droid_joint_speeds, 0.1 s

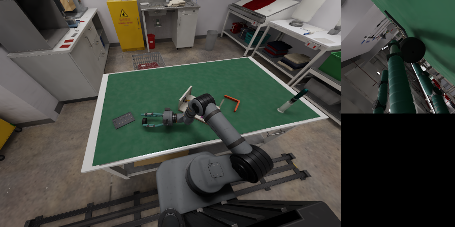R joints 93 -110 75 92 92 92 -106, 488 231 68, 26 96 -10, -3 -10 -99, 74. Torso joints 661. Base. Camera 13 152 726, 58 -13 -80, -22 -98 0

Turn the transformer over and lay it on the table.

[-0.29, 0.14, -0.81, 0.50, 0.26, -1.21, 0.73, 0.38, 0.000, 0.000, 0.000, 0.00]
